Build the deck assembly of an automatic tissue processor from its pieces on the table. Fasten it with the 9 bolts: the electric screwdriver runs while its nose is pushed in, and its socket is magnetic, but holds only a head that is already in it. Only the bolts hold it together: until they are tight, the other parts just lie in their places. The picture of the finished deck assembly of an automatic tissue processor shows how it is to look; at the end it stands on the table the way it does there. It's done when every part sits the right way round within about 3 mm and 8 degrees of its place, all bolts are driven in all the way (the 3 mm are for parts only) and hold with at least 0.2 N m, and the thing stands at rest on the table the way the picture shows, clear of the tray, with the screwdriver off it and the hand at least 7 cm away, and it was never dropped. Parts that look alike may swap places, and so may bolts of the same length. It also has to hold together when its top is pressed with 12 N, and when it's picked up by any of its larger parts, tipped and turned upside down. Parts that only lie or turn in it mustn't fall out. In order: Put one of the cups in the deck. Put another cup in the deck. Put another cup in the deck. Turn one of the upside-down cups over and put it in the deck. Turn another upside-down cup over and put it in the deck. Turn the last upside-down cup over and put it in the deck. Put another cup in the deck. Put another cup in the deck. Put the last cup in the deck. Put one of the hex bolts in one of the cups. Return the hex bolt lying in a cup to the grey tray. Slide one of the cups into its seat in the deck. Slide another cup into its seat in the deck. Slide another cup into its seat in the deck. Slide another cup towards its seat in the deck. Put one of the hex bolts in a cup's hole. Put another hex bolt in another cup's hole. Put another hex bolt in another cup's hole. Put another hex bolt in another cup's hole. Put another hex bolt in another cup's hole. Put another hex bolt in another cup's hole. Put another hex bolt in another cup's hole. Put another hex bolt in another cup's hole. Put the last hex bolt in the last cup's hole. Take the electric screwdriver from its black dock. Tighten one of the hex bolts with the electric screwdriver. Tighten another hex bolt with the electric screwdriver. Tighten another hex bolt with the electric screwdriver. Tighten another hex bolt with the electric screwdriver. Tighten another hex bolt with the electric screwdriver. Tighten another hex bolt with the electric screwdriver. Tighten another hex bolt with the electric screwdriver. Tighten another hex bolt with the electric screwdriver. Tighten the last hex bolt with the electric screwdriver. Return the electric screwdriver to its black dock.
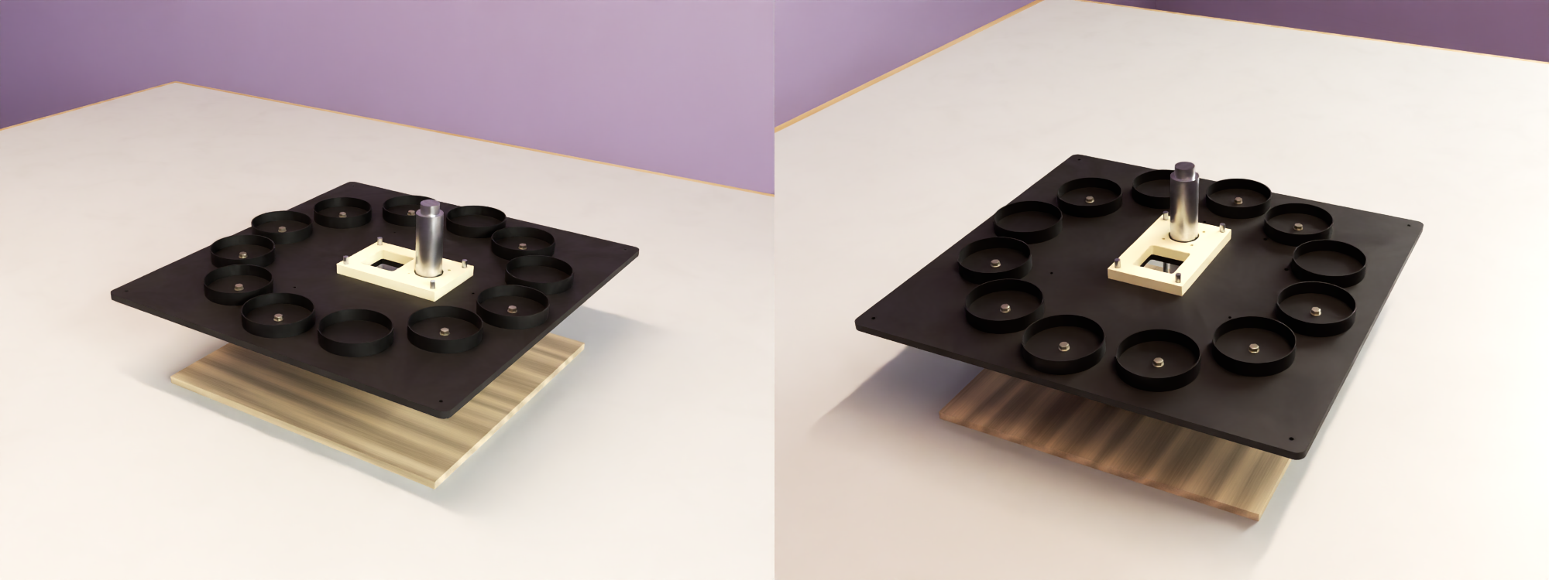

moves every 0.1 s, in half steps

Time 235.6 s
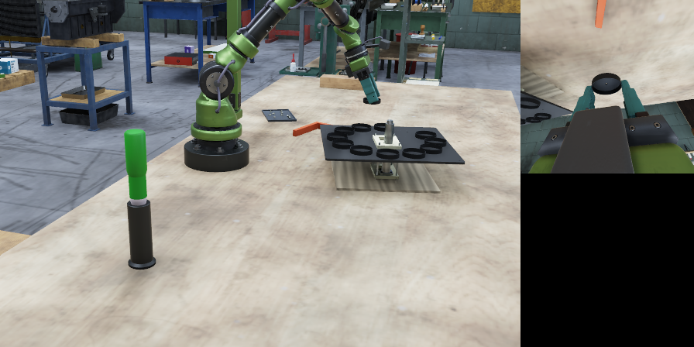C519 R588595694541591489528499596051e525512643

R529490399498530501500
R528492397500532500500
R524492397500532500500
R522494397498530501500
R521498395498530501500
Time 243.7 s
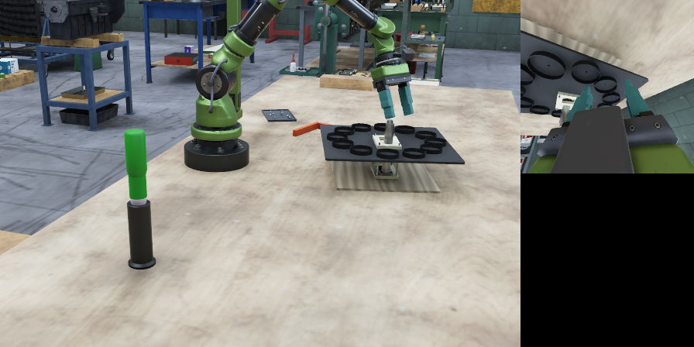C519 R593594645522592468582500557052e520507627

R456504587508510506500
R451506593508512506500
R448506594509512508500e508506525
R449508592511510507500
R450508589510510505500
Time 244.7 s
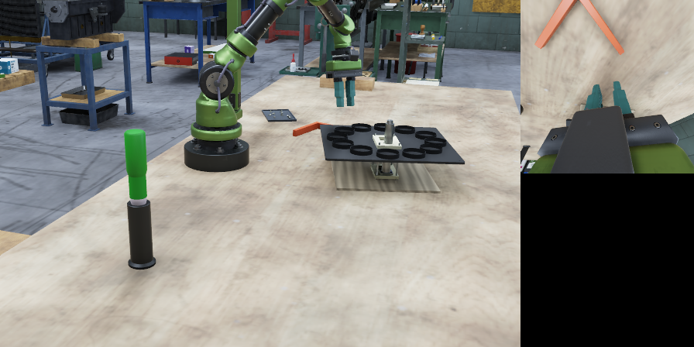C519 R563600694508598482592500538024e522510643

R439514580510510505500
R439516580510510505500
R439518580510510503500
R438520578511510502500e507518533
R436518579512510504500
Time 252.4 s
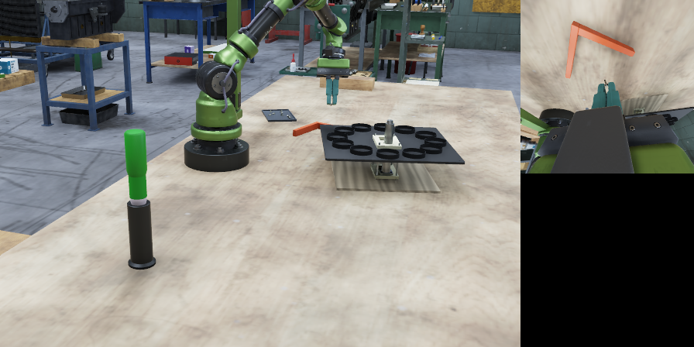C519 R556600700497594465600501494006e523515658

R556482417479514501500
R552482417480514503500
R551484415480514503500
R552486412480514503500
R550490413480514503500
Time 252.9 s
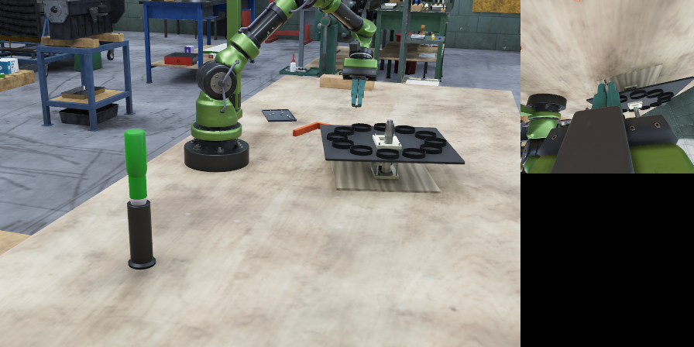C519 R570595677489585449598500480006e526517654

R550492413480514505500
R550492413479514505500
R548494412479514507500
R546498412481512506500
R542498418483512506500
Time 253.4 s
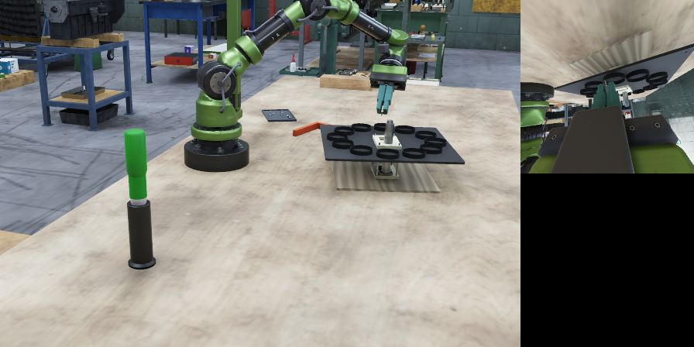C519 R584593652477574436594501467006e534524653

R536500426483512506500
R525502445487508505500
R516504467492504503500
R510506486496502499500
R503510497
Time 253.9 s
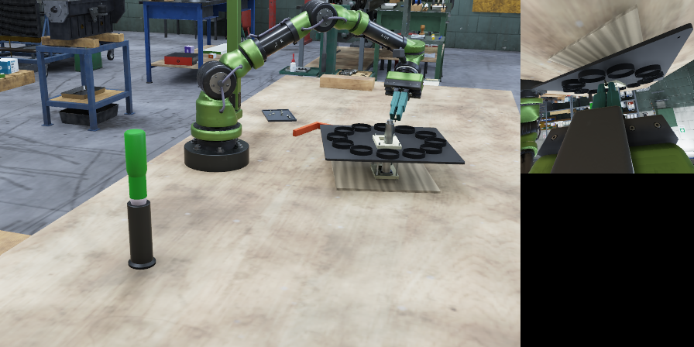C519 R590594640470566431592500460006e539532653

R500508500
R501504502
hold
hold
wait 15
R500504500
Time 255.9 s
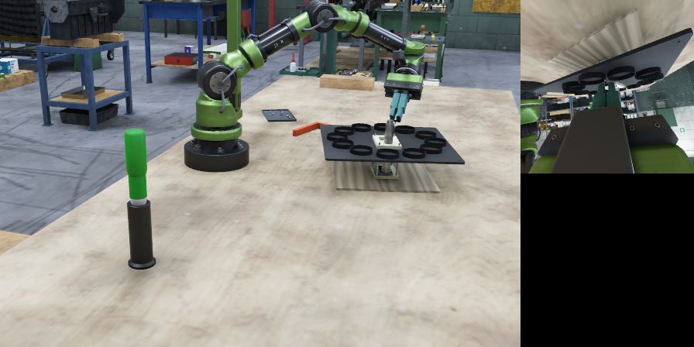C519 R590595640470566431592500460006e539532653

R501508497
R501508496
R499508496
R497506497
R496502495
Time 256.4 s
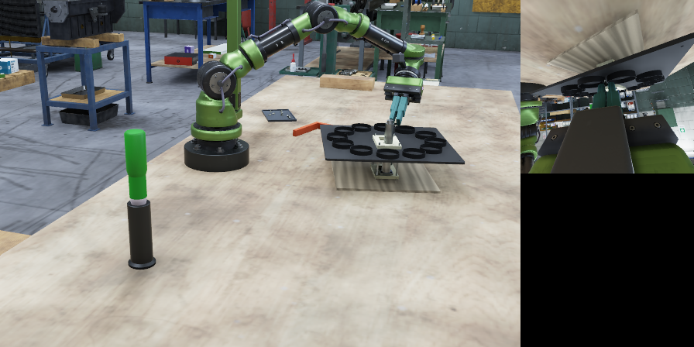C519 R590597639470566431592500460006e539532652

R498500494e502498489
R498500494
R497500492
R498500494
R499500496
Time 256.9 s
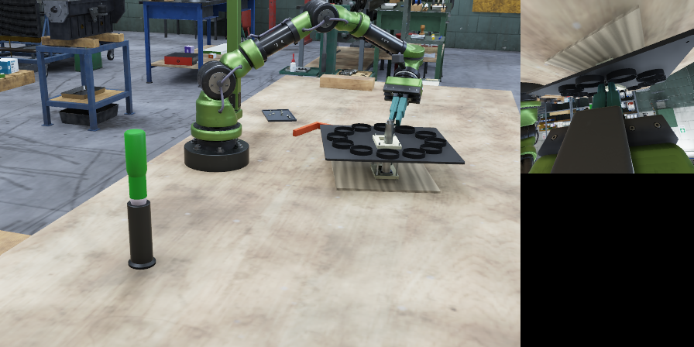C519 R589597637470566431592500460006e539531650

R499500496
R499502498
hold
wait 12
R500500500500500500514
R500500500500500500509
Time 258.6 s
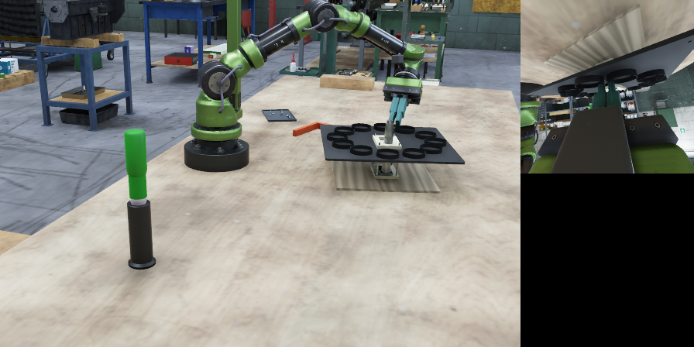C519 R589597637470566431592500460006e539531650

hold
hold
hold
hold
hold
R499496498
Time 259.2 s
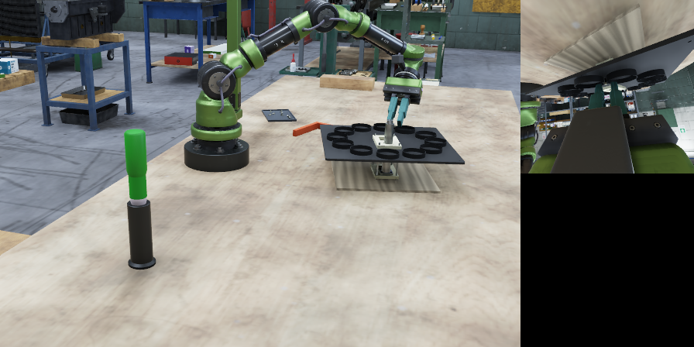C519 R589597637470566431592500460015e539531650

R499494498
R500490500502496499500
R500488500506490498500
R502490499511478496500
R502494499518466496506
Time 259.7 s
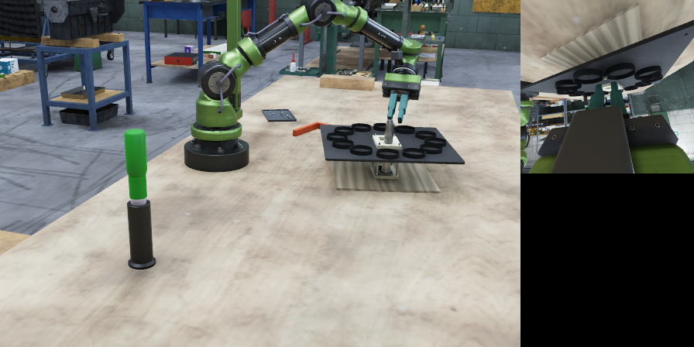C519 R589595637474568432594500465015e536526647

R501496502524456496500
R501498504528448497500
R502500506531444498500
R502500506532442502500
R501502504534440505500
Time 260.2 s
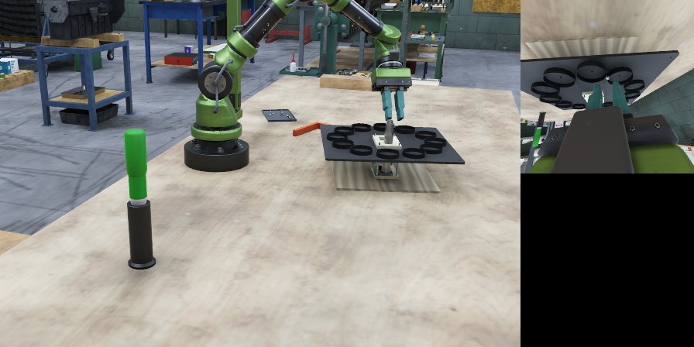C519 R590595637508586450598501517021e524510634

R503502503532440508500
R503502503530440513500
R503502503529438517500e486498441
R503504503529436522500
R503504503525436523500
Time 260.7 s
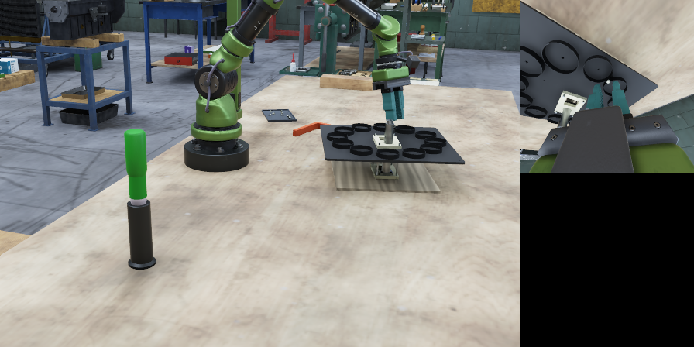C519 R590596638514598485572501570021e517507619

R501506504520442523500
R499506504515454520500
R499506503509468514500
R501504502503482509500
R500502500501492504500
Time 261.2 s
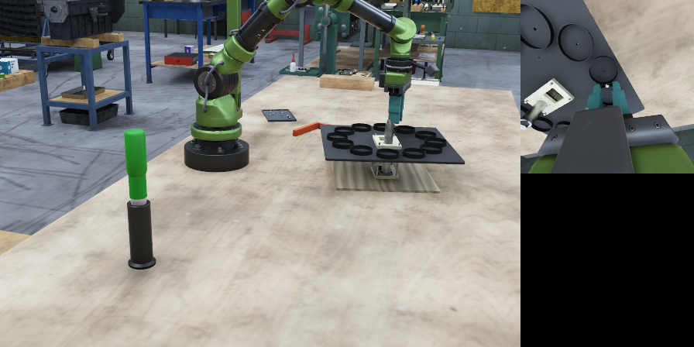C519 R591597639500600500541500591021e522513612

hold
R500500500
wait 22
R500500500500500500494
R500504500
R498510501500500500492
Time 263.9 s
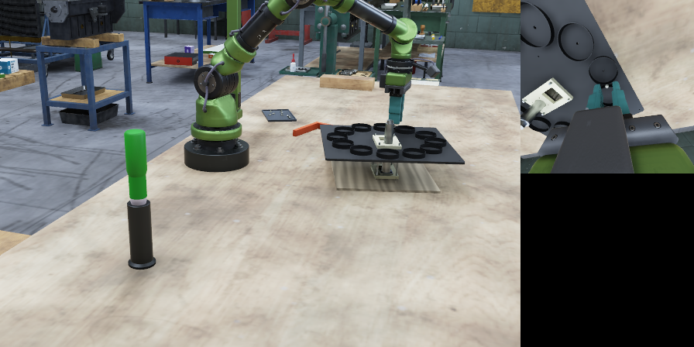C519 R591598639500600500540499592013e522513612

R498512501
R500508500
R500506500
R500504500
R500504500
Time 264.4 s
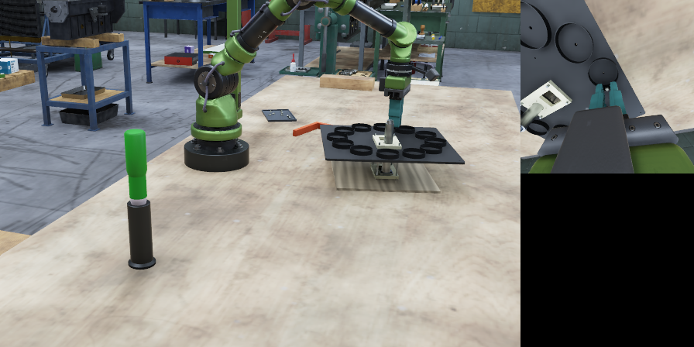C519 R590600639500600500540499592013e523513612

R499502498500500500487
hold
hold
hold
hold
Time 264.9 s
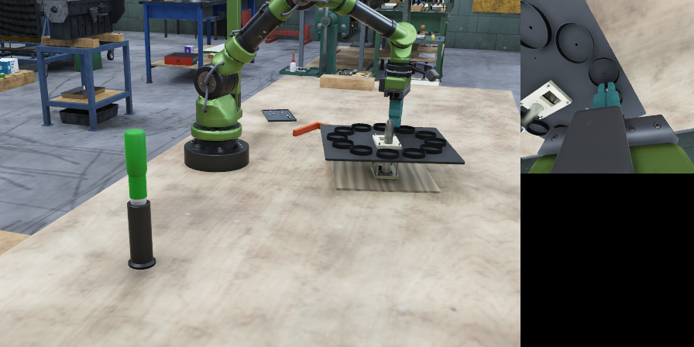C519 R590600639500600500540499592005e523513611

hold
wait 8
R500498500
R500496500
R500492500
R498488501500502500500
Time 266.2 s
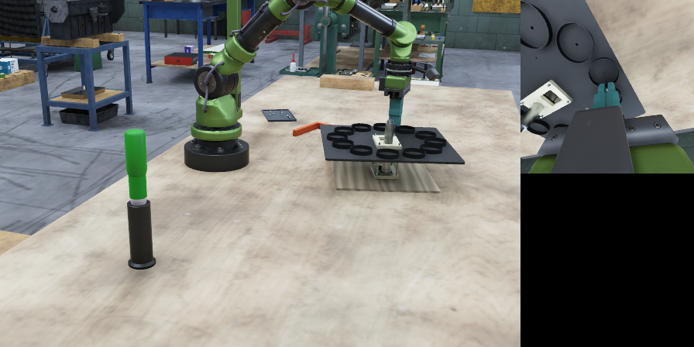C519 R590599639500600500540499592004e523513612

R497486503500514500500
R493486504500526500500
R485490505500544500500
R479494507501560502500
R480498509501564502500
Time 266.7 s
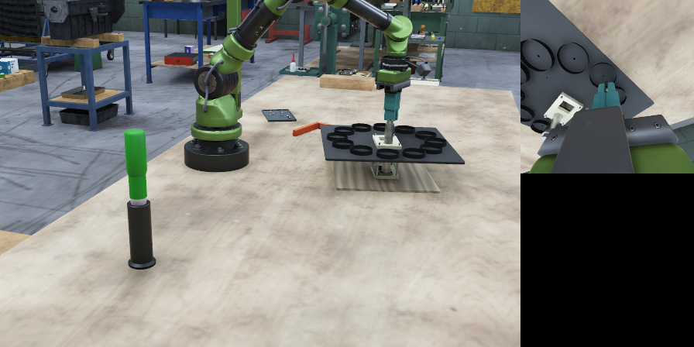C519 R588596640501600500563499578004e519510614

R482502508500560500500
R486504507500542500500
R491508503500524500500
R496510501500512500500
R500510500
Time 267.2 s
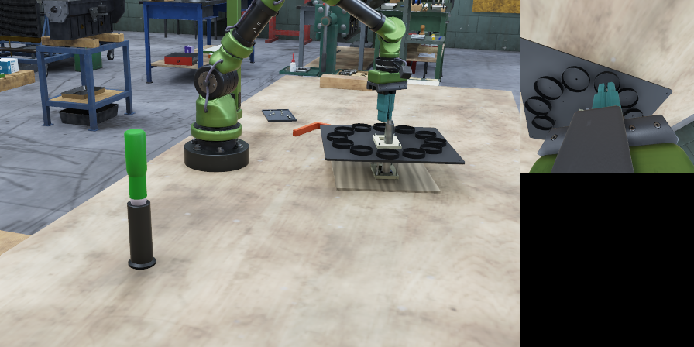C519 R584597642501600500589499546004e517507617

R500508500
hold
R500502500
hold
hold
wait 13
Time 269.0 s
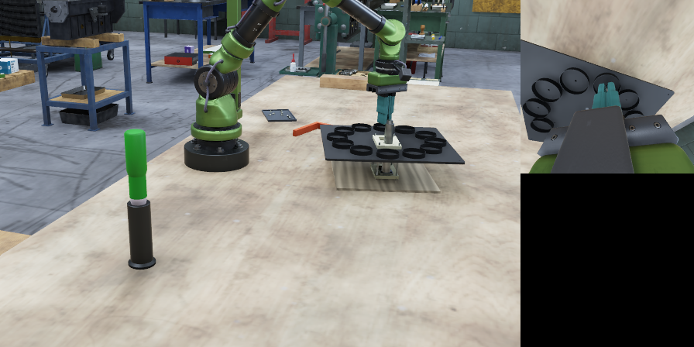C519 R584599642501600500589499546004e518508617

R500504500
R500506500
R500506500
R500506500
R500506500
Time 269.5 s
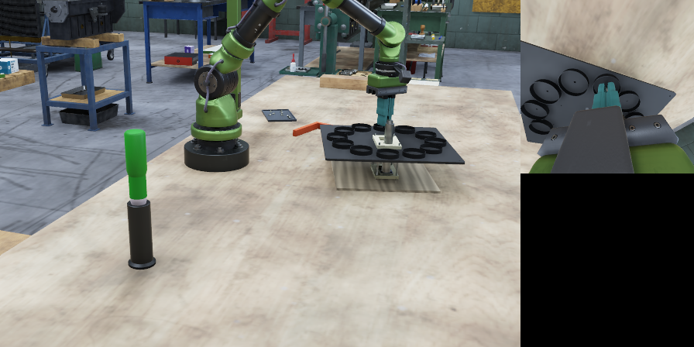C519 R584600642501600500589499546004e518508616

hold
hold
R497502499
R499502498
R503502497
hold
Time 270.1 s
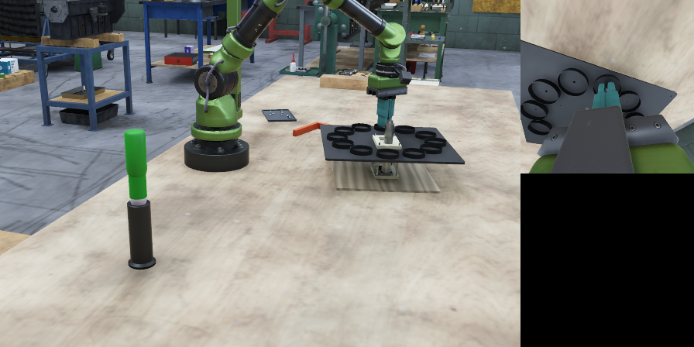C519 R584601641501600500589499546004e519508616

R504500501
R501500504
R497500503
hold
R497500499
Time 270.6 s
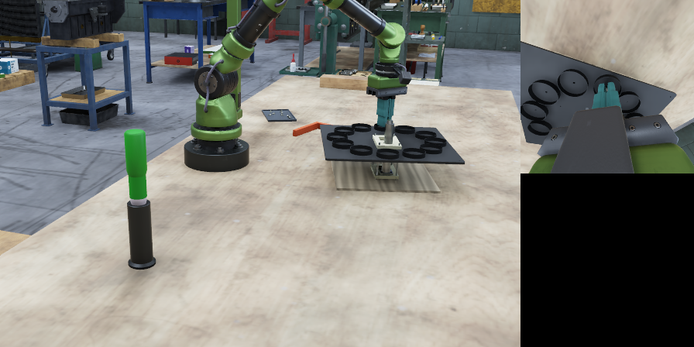C519 R584601642501600500589499546004e519508616

R499502498
R501504497
hold
R500504500
R501502502
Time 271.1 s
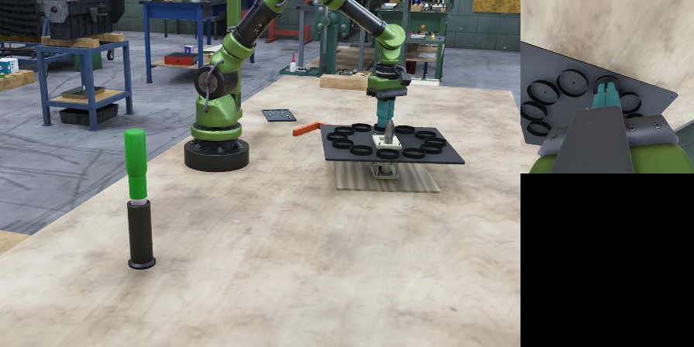C519 R584601642501600500589499546004e519509616

hold
hold
R498502501
R500502500
R499502498
hold
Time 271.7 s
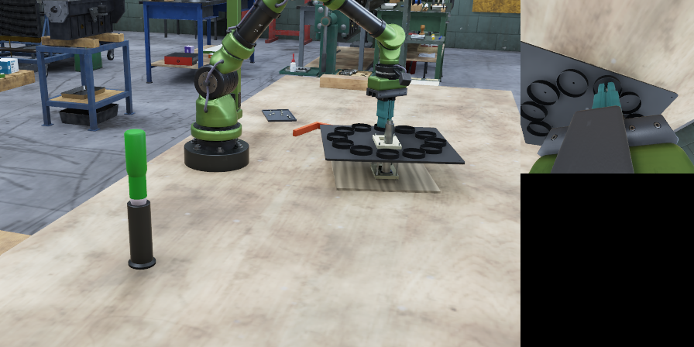C519 R584601642501600500589499546004e519509616

R500500500
hold
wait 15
R500502500500516500500
R500502500500538500500
R500502500500566500500
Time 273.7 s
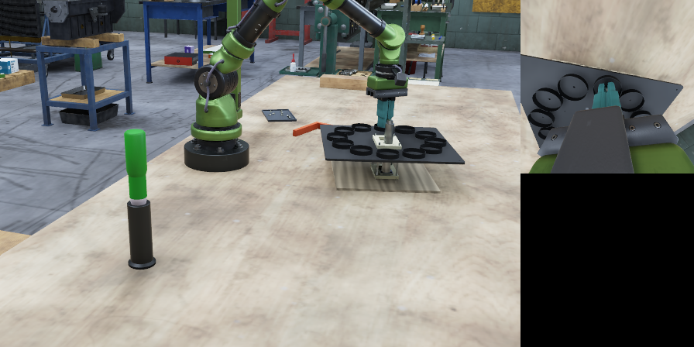C519 R584601642501600500596499527004e519508617

R500504500500590500500
R500504500501600502500
R500504500501604502500e501498515
R500504500500604500500
R500504500500604500500
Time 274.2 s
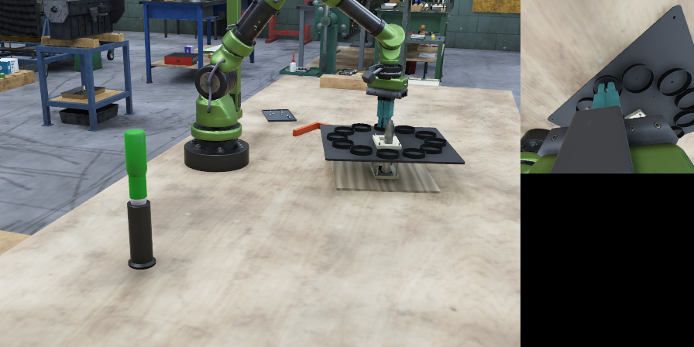C519 R584601642501600500577499436004e518507622

R500504500501606502500
R502504499501606502500
R500504500500604500500
R500504500500604500500
R500504500500604500500
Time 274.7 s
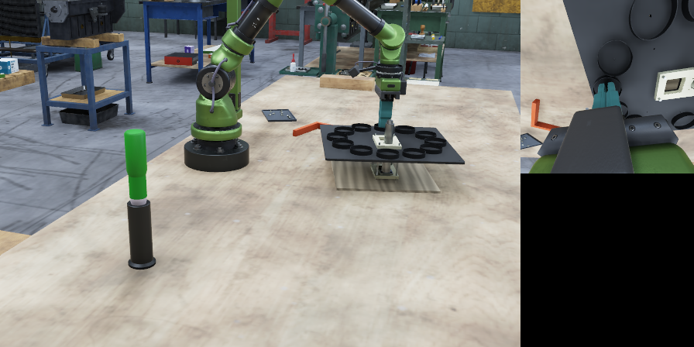C519 R584601642500600500487500401004e518506628

R500504500500604500500
R500504500500604500500
R502504499500604500500
R502504499500606500500
R500504500500606500500
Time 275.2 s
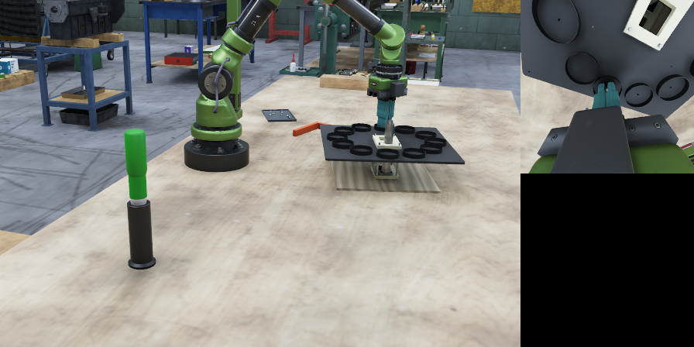C519 R584601642499600500414499448004e517505634

R500504500500604500500
R500504500500604500500
R500504500500604500500
R500504500500604500500
R500504500500604500500e500502513
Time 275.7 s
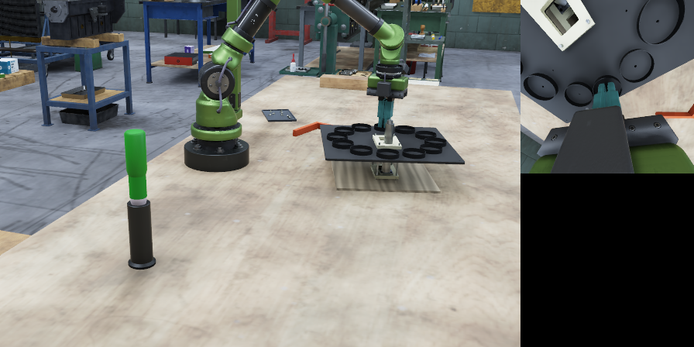C519 R584601642500600500410500544004e517505639

R500502500500604500500
R500500500500590500500
R497500499500566500500
R497498499500538500500
R497498499501516502500
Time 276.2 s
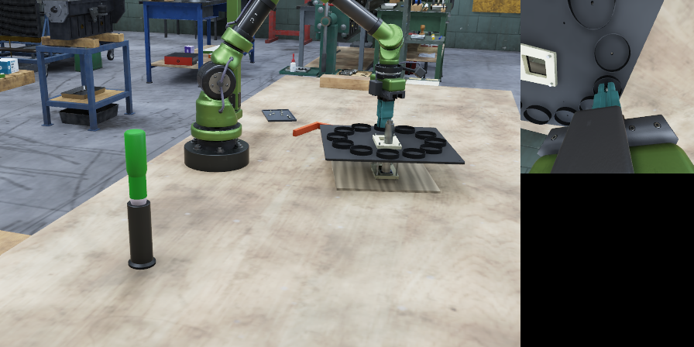C519 R584601642501600501461500592004e516505642

hold
hold
R500498500498498501500
hold
hold
